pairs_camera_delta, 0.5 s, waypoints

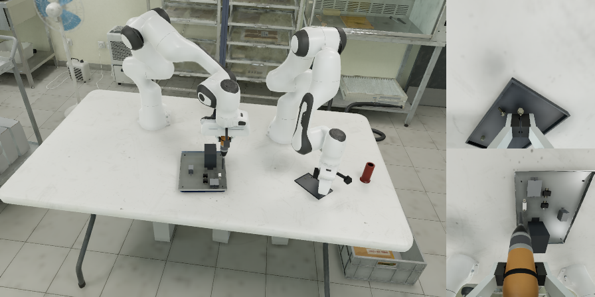R 7 -40 1480, -6 68 73, -100 -2 -6, 35. L 443 167 1552, -4 80 60, -31 56 -76, 2. Camera 1075, 4 -80 -60

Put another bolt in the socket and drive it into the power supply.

R: position x=+14 y=-7 z=-10 rotation rx=-1.0 ry=+6.5 rz=+5.1 grip=-35 | L: position x=-53 y=-5 z=-32 rotation rx=+1.8 ry=-31.7 rz=-24.2 grip=-1
